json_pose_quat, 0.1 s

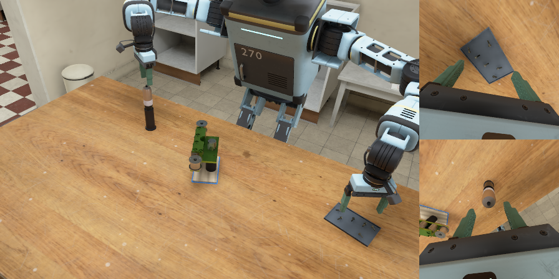R 443 -338 238, 0 -1 -100, -49 -87 1, 59. L 501 536 88, -1 0 -100, 50 -86 -1, 100. Base. Camera 1325 487 861, -68 -41 -61, -53 85 3
{"right": {"position": [0.443, -0.338, 0.238], "rotation": [0.003, 0.967, -0.254, 0.000], "gripper": 0.059}, "left": {"position": [0.501, 0.536, 0.088], "rotation": [0.002, -0.965, -0.260, 0.003], "gripper": 0.100}, "base": [0.000, 0.000, 0.000]}

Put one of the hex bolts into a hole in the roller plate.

{"left": {"position": [0.501, 0.538, 0.082], "rotation": [0.001, -0.966, -0.259, 0.000]}}
